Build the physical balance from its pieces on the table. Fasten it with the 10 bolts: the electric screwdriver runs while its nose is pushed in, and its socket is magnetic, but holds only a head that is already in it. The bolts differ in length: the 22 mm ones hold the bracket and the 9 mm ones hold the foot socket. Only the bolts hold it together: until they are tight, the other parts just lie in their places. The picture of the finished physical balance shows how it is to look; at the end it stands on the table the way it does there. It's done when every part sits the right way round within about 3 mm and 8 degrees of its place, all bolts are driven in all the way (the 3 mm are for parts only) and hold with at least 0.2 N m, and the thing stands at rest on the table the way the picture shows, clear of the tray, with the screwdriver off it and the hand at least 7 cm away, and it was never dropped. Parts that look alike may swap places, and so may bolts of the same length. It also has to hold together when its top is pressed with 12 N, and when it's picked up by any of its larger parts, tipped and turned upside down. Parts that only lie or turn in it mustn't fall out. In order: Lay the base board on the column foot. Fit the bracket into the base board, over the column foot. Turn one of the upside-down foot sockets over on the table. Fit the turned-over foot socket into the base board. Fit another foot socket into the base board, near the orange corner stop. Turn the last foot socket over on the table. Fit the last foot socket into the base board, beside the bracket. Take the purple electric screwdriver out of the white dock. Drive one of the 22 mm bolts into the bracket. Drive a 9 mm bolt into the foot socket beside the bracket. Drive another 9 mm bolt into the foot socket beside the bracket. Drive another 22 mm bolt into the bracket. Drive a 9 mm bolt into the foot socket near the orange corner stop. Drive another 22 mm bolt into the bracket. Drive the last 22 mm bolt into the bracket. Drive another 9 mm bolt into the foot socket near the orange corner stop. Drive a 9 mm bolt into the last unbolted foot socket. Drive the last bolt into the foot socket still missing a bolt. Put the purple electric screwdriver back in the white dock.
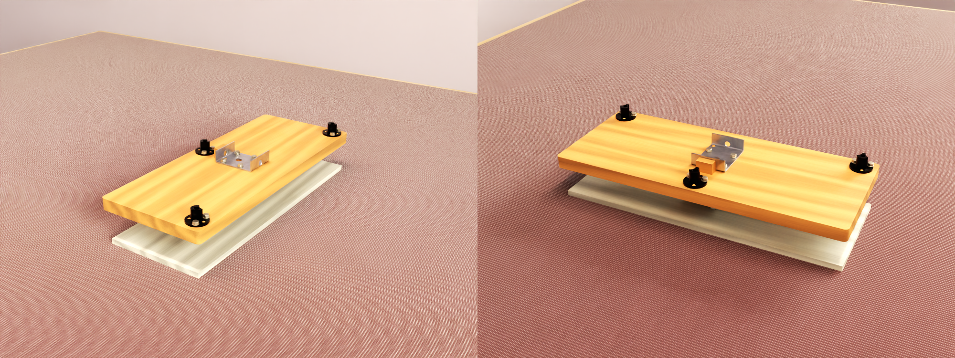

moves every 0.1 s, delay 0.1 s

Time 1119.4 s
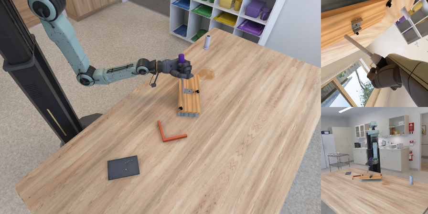C551 R539672442572477435569520569000t544576623i527549577m507548577r487545571e393698467

R487499484502510499500
R488499484502510499500
R488499484502510499500
R488500483501511499500
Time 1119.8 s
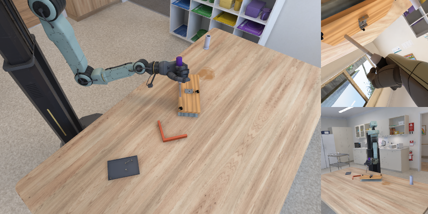C551 R533672435561477425579517559000t544576623i527549577m507548577r487545571e391698467

R485501482502512499500
R483501480502513499500
R480502478502515499500
R477504473502517498500
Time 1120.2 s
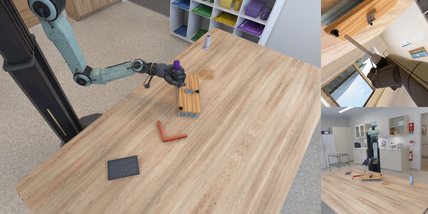C551 R525673425545477414589514543000t544576623i527549577m507548577r487545571e389698467

R474505470503519498500
R472505470503520498500
R472505472503520497500
R472507472503520497500
